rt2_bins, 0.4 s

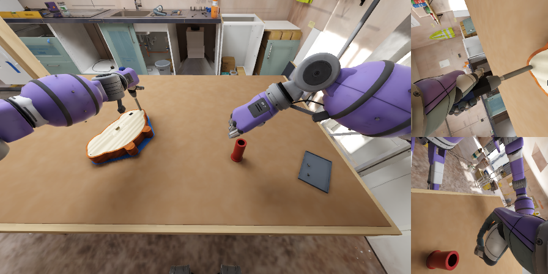R 461 -96 934, 34 16 -93, -45 89 -1, 0, tips 17 39 106, 19 51 108, 7 45 63, -10 43 56. L 763 362 939, 60 72 -35, -76 65 2, 0, tips 63 -97 79, 21 -32 77, 5 -29 65, -11 -28 57. Base. Head 0 50. Camera 179 0 1253, 64 0 -76, 0 -100 0

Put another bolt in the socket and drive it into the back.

0 143 193 130 133 103 151 255 128 128 128 128 128 128 128 128 128 128 128 128 128 128 127 128 128 128 254 128 128 128 128 128 128 128 128 128 128 128 128 128 128 128 128 128
